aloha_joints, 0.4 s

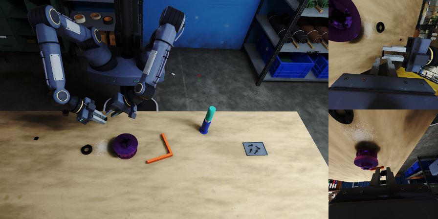R joints 2 42 -4 91 34 54 63, 513 -90 134, 0 70 -71, -100 0 0, 18. L joints -18 45 -5 93 42 44 -17, 497 -55 160, 0 -71 -71, 0 -71 71, 20. Torso joints 480. Base. Camera 1146 89 987, -63 10 -77, 6 99 8
[-0.310, 0.778, -0.094, 1.620, 0.733, 0.774, -0.297, 0.18, 0.032, 0.734, -0.064, 1.593, 0.595, 0.948, 1.101, 0.16, 0.480, 0.000, 0.000, 0.000]

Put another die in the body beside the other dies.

[-0.311, 0.791, -0.092, 1.612, 0.735, 0.770, -0.297, 0.13, 0.032, 0.734, -0.064, 1.592, 0.595, 0.948, 1.101, 0.13, 0.480, 0.000, 0.000, 0.000]
